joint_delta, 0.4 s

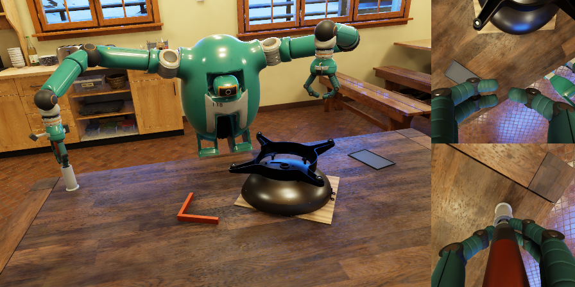R joints 64 107 -76 74 114 -67 131, 362 -672 126, 0 -2 -100, -87 -49 1, 18, tips 0 -18 146, 12 16 146, -12 18 146. L joints 86 83 -49 111 -78 102 -79, 438 300 268, -1 0 -100, -64 -77 0, 13, tips 0 15 129, 12 -15 131, -12 -14 130. Torso joints 448. Base. Camera 1477 -237 614, -91 11 -41, 16 98 -8

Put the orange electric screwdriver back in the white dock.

R497498499500500504500485t500520491i500487495m500484494 L500500500500500500500501t500499500i500500500m500501500 B500500500
